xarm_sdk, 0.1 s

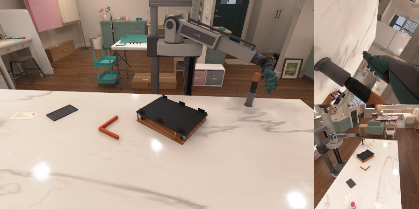R 501 515 138, 49 -83 -27, 85 52 -8, 0, tips 64 95 80, 24 88 110, 4 92 116, -13 87 111, -33 77 96. Base. Camera 1471 -10 573, -85 -7 -52, -8 100 -1
arm.set_servo_cartesian([500.8, 514.7, 138.1, -163.5, 73.7, 137.5])
arm.set_gripper_position(0)
arm.move_thumb(64.1, 95.4, 79.7)
arm.move_index(23.5, 88.3, 109.6)
arm.move_middle(4.4, 92.2, 116.2)
arm.move_ring(-13.4, 86.9, 110.7)
arm.move_little(-33.0, 76.7, 96.2)
base.move(0.0, 0.0, 0.0)

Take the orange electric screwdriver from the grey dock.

arm.set_servo_cartesian([497.5, 488.5, 137.8, -163.5, 73.8, 130.0])
arm.move_thumb(64.2, 95.0, 80.5)
arm.move_index(23.3, 88.2, 109.3)
arm.move_middle(4.4, 92.4, 116.2)
arm.move_ring(-13.3, 87.1, 110.7)
arm.move_little(-33.2, 76.2, 96.4)
